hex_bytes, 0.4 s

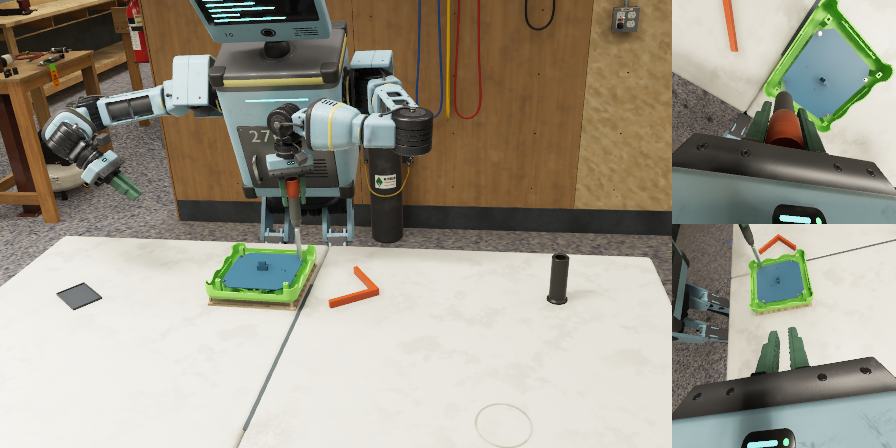R -546 607 1542, 72 68 -12, -16 0 -99, 14. L -150 653 1552, 1 100 -2, -98 0 -20, 35. Base. Camera 868, -3 42 91, 100 7 0

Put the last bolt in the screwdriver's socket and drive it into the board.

800800800800800800DFF7F67FB811800800800FEF800800800
